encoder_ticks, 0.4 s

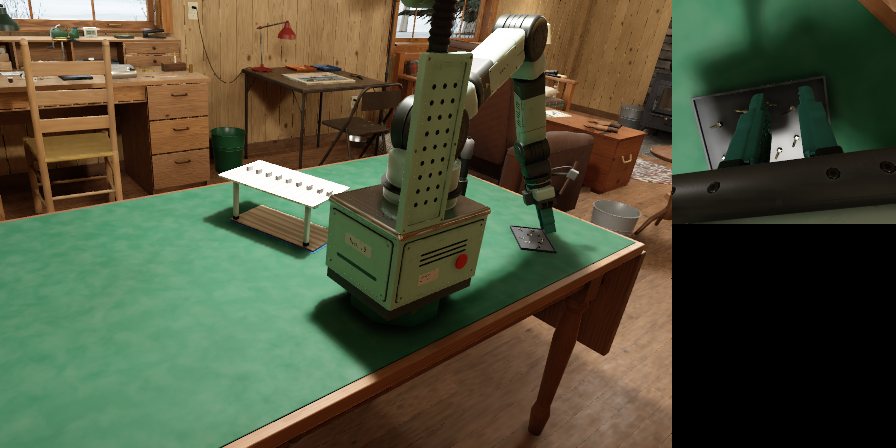R joints 78 58 -6 98 -49 22 -84, -13 -566 816, -34 -20 -92, -73 67 12, 28. Camera -661 738 1392, 69 -58 -42, -61 -79 8
2939,2711,1980,3163,1487,2298,1094,28

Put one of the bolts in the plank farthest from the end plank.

3106,2688,2136,3187,1395,2247,765,28
